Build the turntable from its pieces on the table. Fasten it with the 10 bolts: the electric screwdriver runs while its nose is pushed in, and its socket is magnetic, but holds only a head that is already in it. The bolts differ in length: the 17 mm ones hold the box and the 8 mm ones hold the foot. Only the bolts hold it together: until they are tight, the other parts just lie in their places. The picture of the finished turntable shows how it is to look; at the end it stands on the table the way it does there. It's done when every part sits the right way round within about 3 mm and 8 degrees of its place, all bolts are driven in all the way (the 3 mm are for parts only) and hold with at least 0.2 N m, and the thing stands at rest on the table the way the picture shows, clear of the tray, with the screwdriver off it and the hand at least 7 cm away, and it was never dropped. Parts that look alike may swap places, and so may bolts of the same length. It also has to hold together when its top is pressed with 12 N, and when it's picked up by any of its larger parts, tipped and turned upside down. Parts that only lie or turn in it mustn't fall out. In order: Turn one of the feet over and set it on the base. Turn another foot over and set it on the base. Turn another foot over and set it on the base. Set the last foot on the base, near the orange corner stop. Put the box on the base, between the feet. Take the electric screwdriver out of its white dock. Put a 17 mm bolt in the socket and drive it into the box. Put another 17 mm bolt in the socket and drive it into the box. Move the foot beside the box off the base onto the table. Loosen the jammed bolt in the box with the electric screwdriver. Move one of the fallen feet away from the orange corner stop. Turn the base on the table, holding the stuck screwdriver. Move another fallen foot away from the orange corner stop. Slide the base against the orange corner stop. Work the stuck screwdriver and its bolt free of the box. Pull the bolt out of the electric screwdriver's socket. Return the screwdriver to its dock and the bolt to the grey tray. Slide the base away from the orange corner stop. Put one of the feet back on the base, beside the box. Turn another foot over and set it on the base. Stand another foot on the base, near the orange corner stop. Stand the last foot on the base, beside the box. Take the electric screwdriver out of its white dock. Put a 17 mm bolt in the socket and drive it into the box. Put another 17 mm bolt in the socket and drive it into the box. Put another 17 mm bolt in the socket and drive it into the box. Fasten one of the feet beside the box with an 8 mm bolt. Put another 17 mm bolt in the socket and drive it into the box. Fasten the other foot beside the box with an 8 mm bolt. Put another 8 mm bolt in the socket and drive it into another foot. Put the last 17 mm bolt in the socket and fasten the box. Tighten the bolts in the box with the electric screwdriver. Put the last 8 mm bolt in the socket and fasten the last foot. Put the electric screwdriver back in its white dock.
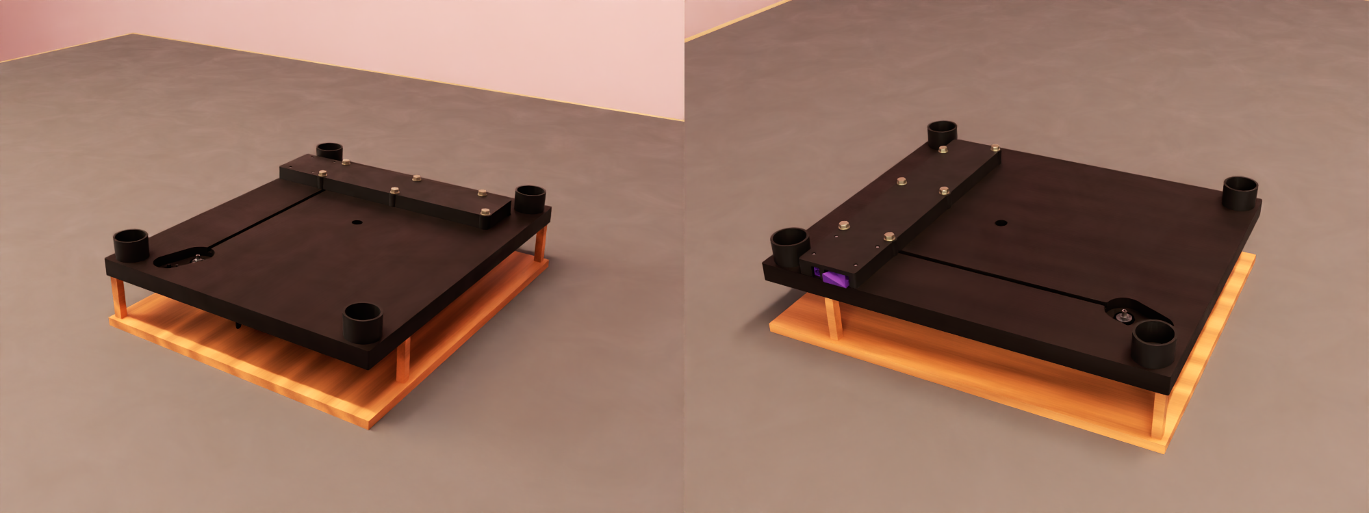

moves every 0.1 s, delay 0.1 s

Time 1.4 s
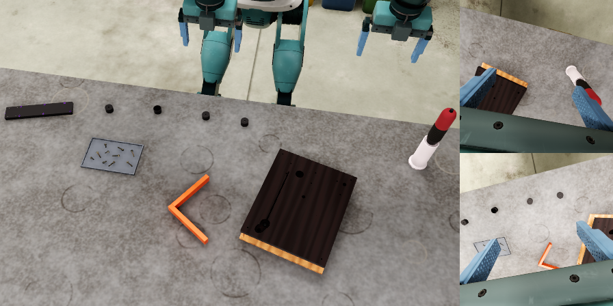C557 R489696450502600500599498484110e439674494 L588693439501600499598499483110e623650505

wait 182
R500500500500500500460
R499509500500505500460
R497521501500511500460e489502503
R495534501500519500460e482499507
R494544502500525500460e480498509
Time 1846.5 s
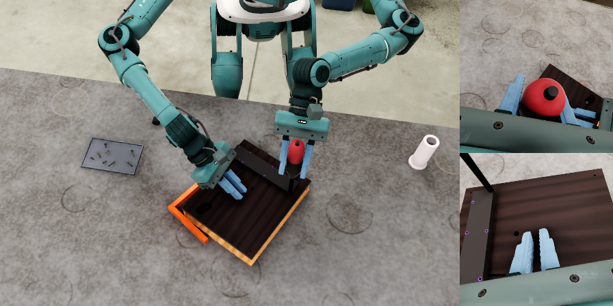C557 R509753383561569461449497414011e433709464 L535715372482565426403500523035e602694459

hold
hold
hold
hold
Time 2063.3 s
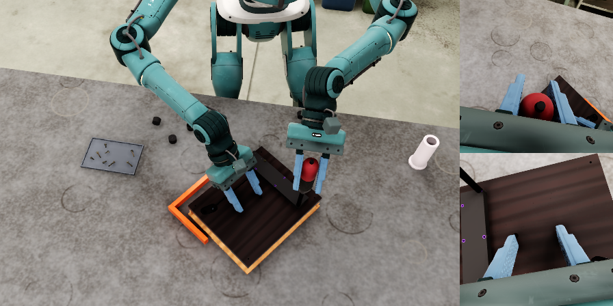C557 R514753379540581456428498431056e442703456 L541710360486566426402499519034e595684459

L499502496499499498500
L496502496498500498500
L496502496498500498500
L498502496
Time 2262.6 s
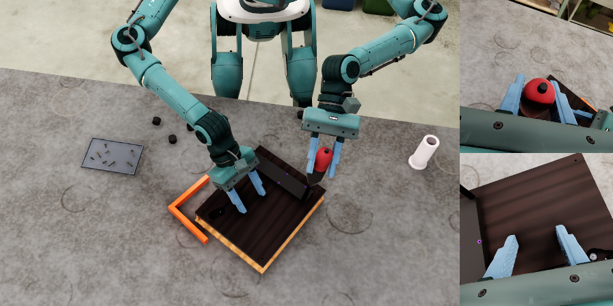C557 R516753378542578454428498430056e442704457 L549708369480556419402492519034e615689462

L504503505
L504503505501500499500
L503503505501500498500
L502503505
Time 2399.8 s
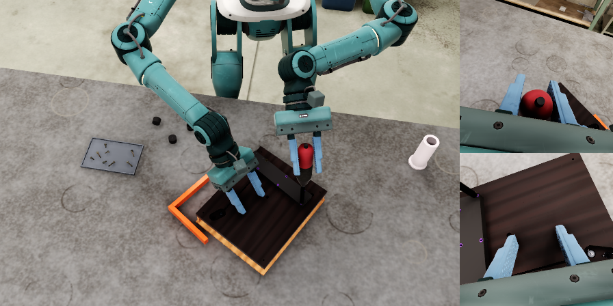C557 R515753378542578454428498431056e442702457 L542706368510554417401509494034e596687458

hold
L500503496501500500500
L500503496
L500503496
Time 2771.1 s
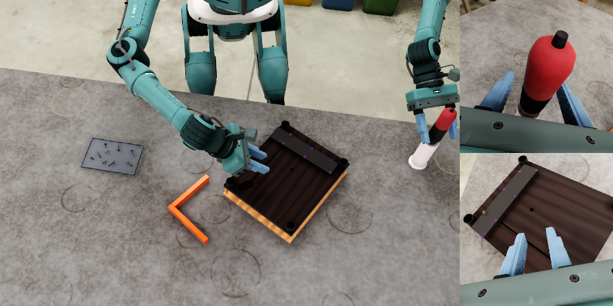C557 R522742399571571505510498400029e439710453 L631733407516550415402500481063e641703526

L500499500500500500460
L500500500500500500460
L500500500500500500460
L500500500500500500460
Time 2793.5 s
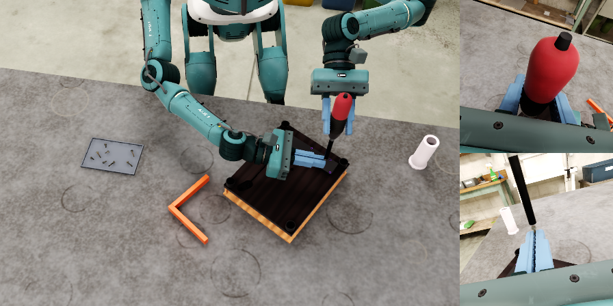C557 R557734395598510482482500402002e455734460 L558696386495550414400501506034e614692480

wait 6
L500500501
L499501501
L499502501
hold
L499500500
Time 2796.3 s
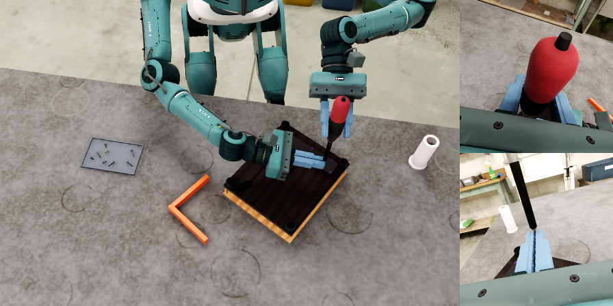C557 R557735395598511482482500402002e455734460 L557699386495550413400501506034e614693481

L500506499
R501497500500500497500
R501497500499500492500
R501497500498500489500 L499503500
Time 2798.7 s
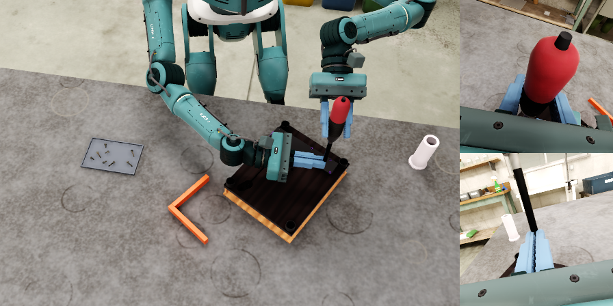C557 R557735395598500482482500402011e458738462 L557699386495550414400501507034e614693480

hold
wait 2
R499499501 L500499499
R492498503 L500490500
R482499504500501500500 L501482501
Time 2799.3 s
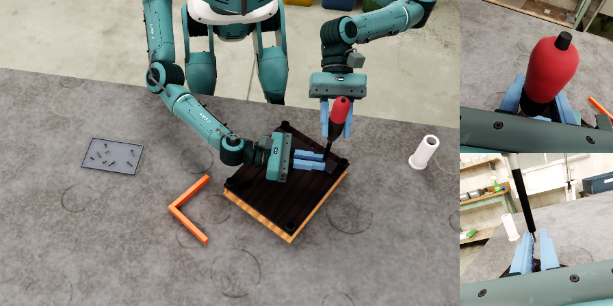C557 R557735395598500482482500402011e458738462 L557699386495551414400501507034e614693480

R479506503503505508500 L507493504499499500500e505495504
R484511502507510516500 L513513507500498501500
R491511502508512517500 L514523507500498501500
R495512501507512516500 L510522505501498500500
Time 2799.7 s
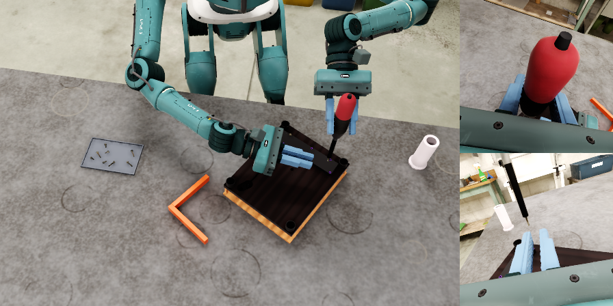C557 R549737397594519470469503405011e442731460 L562702388496550414400500504034e618694483

R497510500507511515500 L507518503
R497509500508511515500e495450484 L505514503
R497510501508511515500e503466490 L502511502e502504502
R496509500507511515500 L500508500
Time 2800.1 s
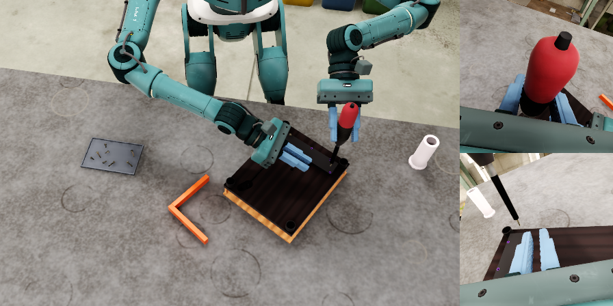C557 R548742397580543459453504412011e438712453 L564709389497551414400500503034e620698485

R496509500508513517500 L500505500
R496512500509514519500 L500507501
R500514498507512516500 L501505500
R506516495504508510500 L500505500
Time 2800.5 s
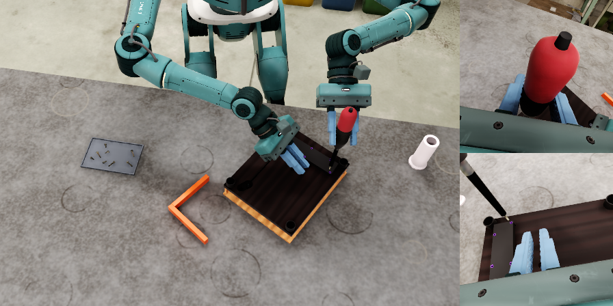C557 R547746397560564453439500421011e444706452 L564711389498551414400500503034e620698485

R509516494502503505500 L501505500
R508513495 L500505500
R505509497 L500503501
R501507499
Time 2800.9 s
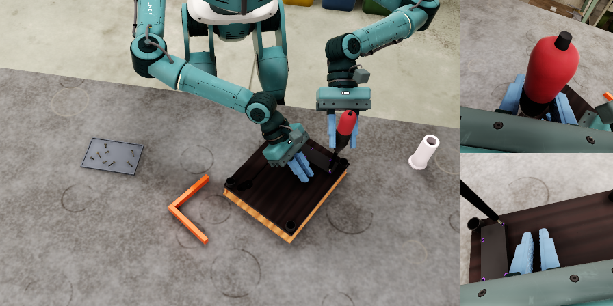C557 R551752394554569452435498424011e454706452 L564714389497551414400500503034e620700486

R500506500
R499507500
hold
hold
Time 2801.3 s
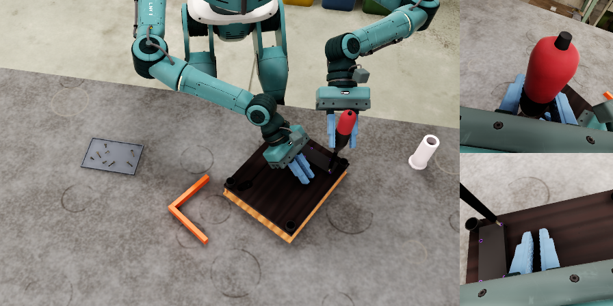C557 R551753394555568452435498424011e454707452 L564714389498551414400500503034e620700486

hold
hold
hold
hold
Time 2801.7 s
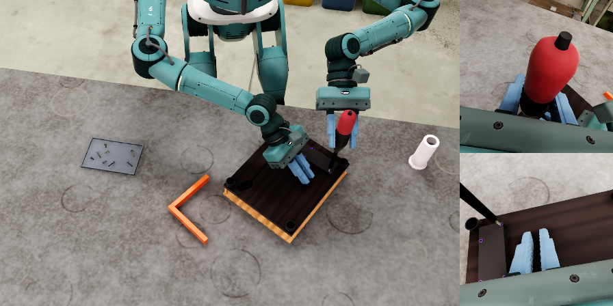C557 R551753394555568451435498424011e453707452 L564714389498551414400500503034e620700486

hold
hold
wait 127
L501500499
L502502499
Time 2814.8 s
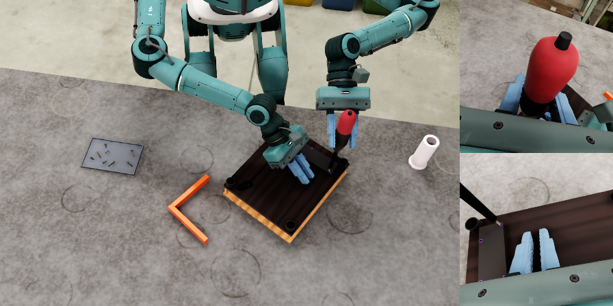C557 R551753394555568451435498424011e453707452 L564714389498551414400500503034e620700486

L502504499
hold
hold
L500501500
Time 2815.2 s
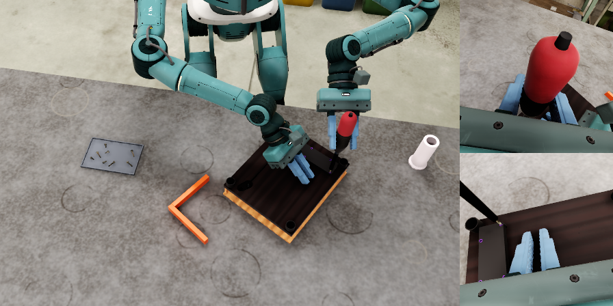C557 R551753394555568451435498424011e453707452 L565715389498551414400500503034e621700486

L500503500
L500503499
L500502499
L500502500
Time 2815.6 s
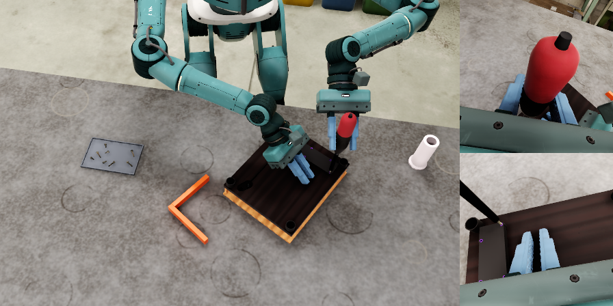C557 R551753394555568451435498424011e453707452 L565716389498551414400500503034e621701486

L500502500
hold
hold
hold
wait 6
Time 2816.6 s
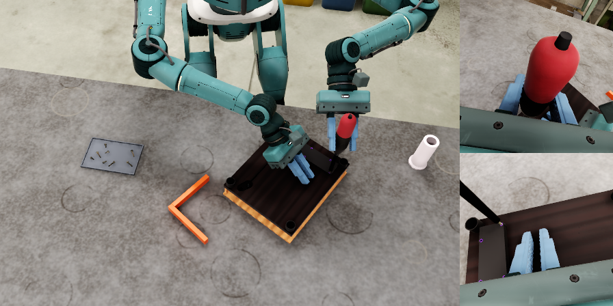C557 R551753394555568451435498424011e453707452 L565716389498551414400500503034e621701486

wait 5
L499501499
hold
L499501499
L499500499
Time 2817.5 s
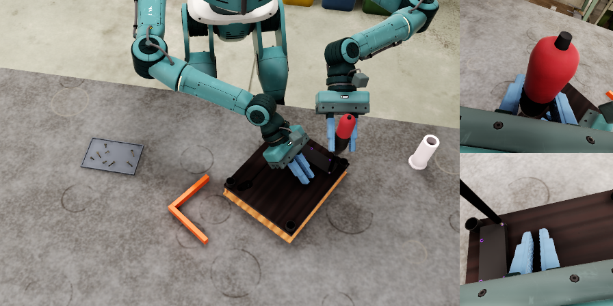C557 R551753394555568451435498424011e453707452 L565717389498551414400500503034e620701486

hold
L499499499
hold
hold
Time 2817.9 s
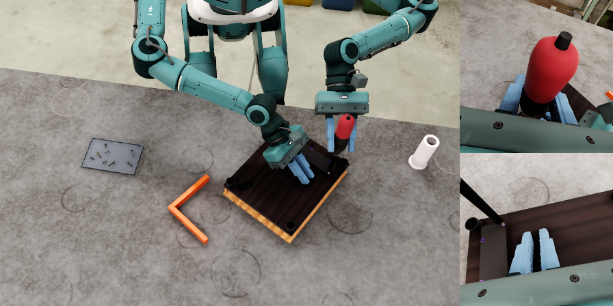C557 R551753394555568451435498424011e453707452 L564717389498551414400500503034e620701485

hold
hold
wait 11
L501500500
hold
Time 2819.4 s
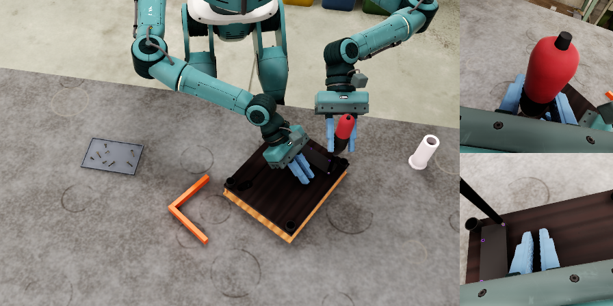C557 R551753394555568451435498424011e453707452 L564717389498551414400500503034e620701485

hold
hold
L500500500
hold
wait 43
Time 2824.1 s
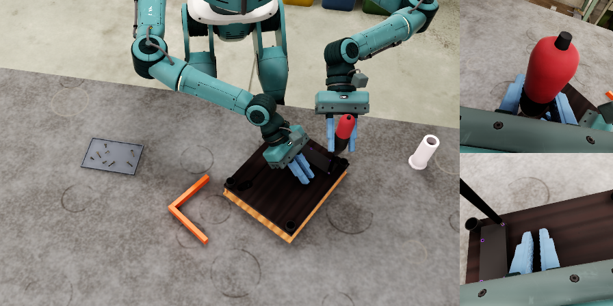C557 R551753394555568451435498424011e453707452 L564717389498551414400500503034e620701486

hold
L500502499
L500503499
L500503499
L500502499
hold
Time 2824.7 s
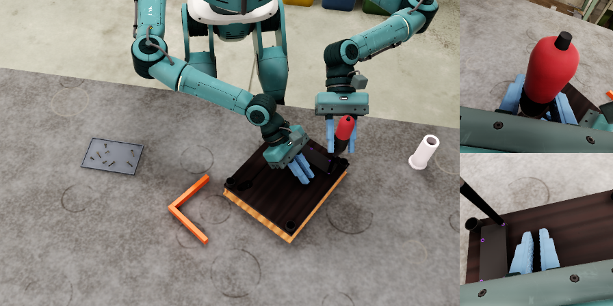C557 R551753394555568451435498424011e453707452 L564718389498551414400500503034e620702485

hold
L501500500
hold
L500500501
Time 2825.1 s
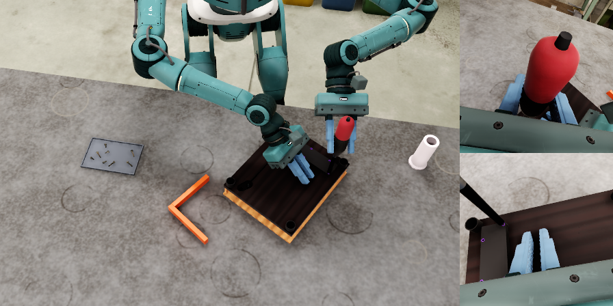C557 R551753394555568451435498424011e453707452 L564718389497551414400500503034e620702486

L499501501
hold
L500501499
L500503499
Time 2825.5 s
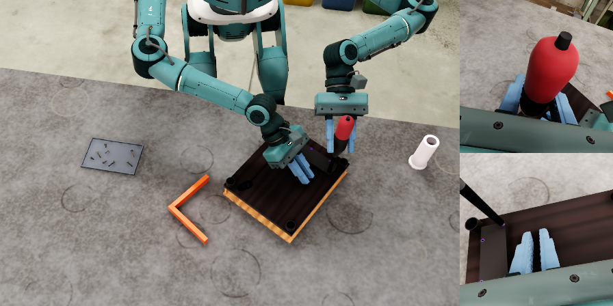C557 R551753394555568451435498424011e453707452 L564718389498550414400500503034e620702486

L500505499
L500508499
L500509499
hold
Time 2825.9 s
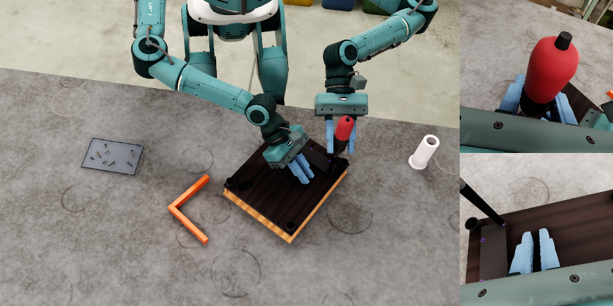C557 R551753394555568451435498424011e453707452 L564719389498551414400500503034e620702486

L501507499
hold
hold
hold
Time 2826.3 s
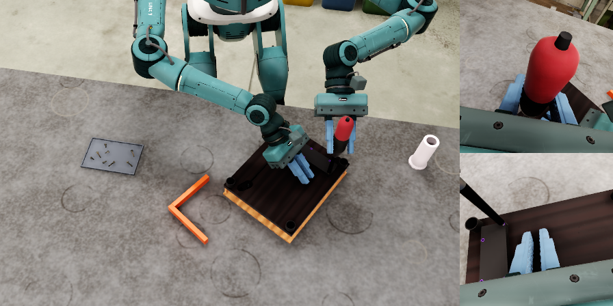C557 R551753394555568451435498424011e453707452 L564719389497550414400500503034e620703486

L501507499
hold
hold
hold
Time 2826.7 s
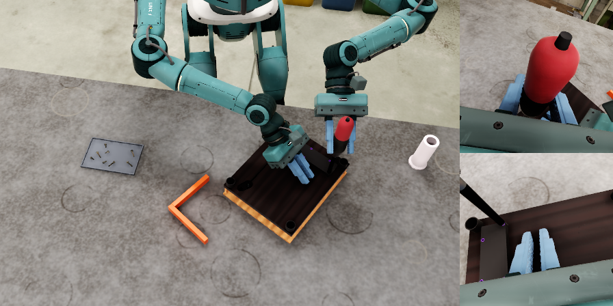C557 R551753394555568451435498424011e453707452 L564719389497550414400500503034e620703486

L501508499
hold
L500507498
hold
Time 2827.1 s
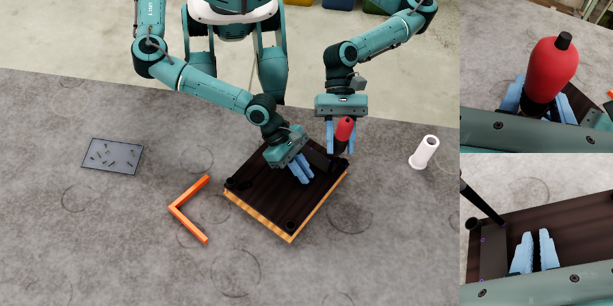C557 R551753394555568451435498424011e453707452 L564719389497550414400500503034e620703486

hold
L501507499
hold
hold
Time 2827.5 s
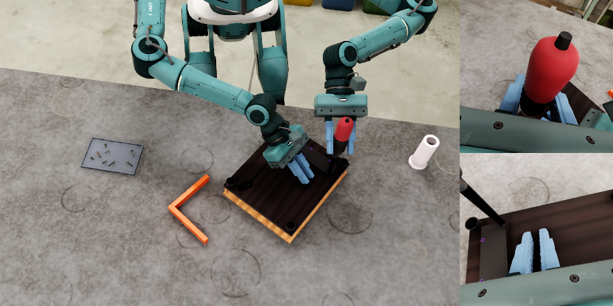C557 R551753394555568451435498424011e453707452 L564719389498551414400500503034e620703486

hold
hold
hold
hold
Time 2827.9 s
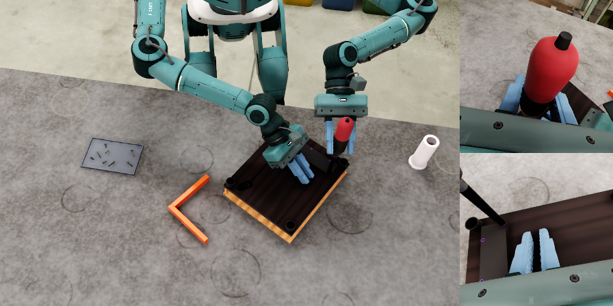C557 R551753394555568451435498424011e453707452 L564719389497550414400500503034e620703486

L501507498
hold
hold
L500507499
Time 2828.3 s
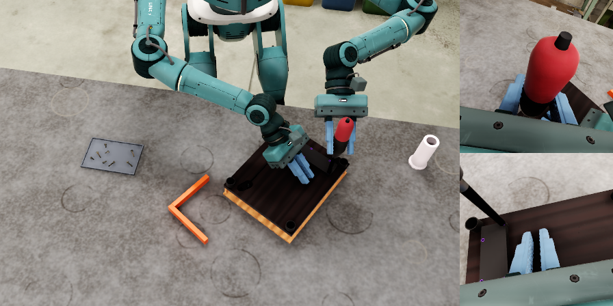C557 R551753394555568451435498424011e453707452 L564719389497551414400500503034e620703486

hold
hold
hold
hold
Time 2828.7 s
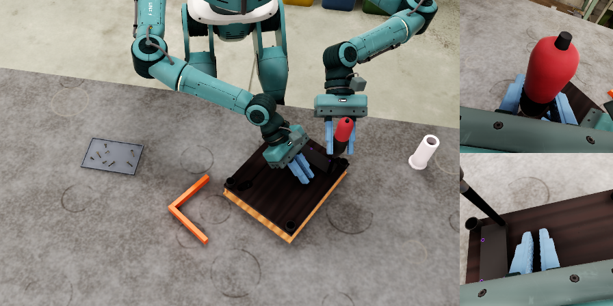C557 R551753394555568451435498424011e453707452 L564720389498551414400500503034e620703486

L501507499
hold
hold
L500507498
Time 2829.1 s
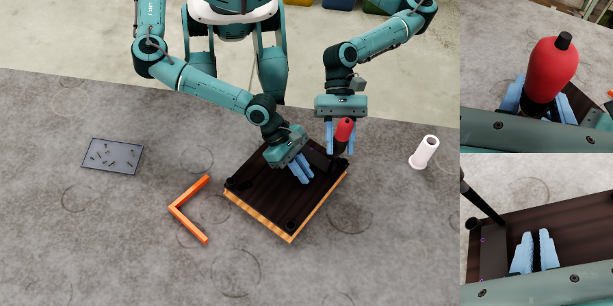C557 R551753394555568451435498424011e453707452 L564720389497550414400500503034e620703486

hold
hold
L500507499
hold
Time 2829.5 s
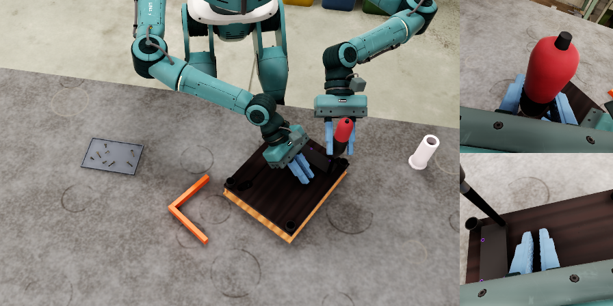C557 R551753394555568451435498424011e453707452 L564720389498551414400501503034e620703486

hold
hold
L501507499
hold
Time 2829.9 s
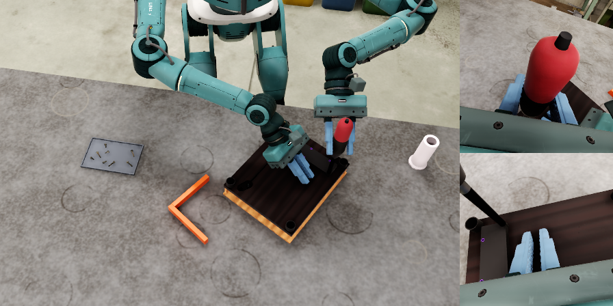C557 R551753394555568451435498424011e453707452 L564720389498551414400501503034e620703486

hold
L501507498
hold
L500507499
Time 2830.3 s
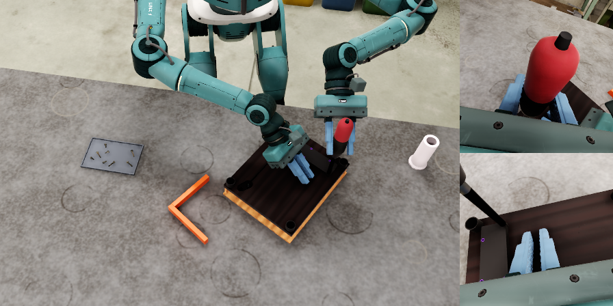C557 R551753394555568451435498424011e453707452 L564720389497551414400500503034e620703486

hold
hold
hold
hold
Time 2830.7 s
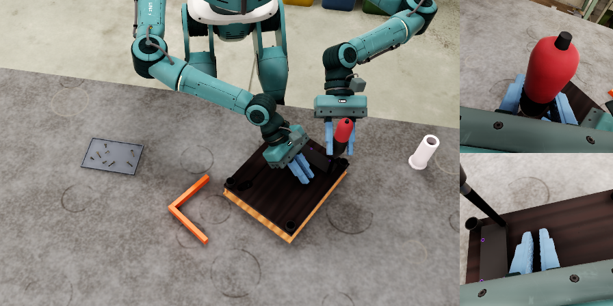C557 R551753394555568451435498424011e453707452 L564720389498550414400500503034e620703486

L501507499
hold
L500507498
hold
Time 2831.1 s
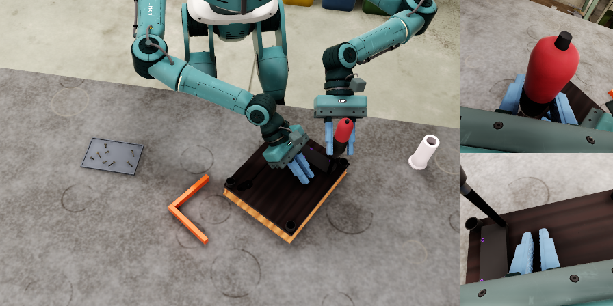C557 R551753394555568451435498424011e453707452 L564720389498550414400500503034e620704486

L500507499
hold
hold
hold
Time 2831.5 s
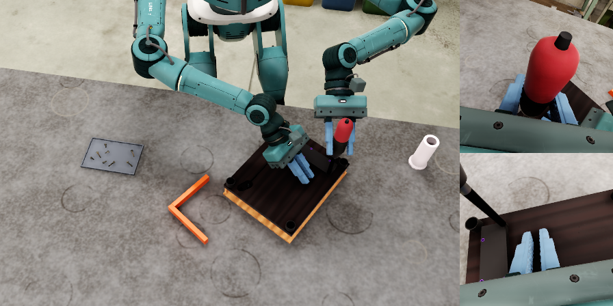C557 R551753394555568451435498424011e453707452 L564720389498550414400500503034e620704486

hold
hold
hold
hold
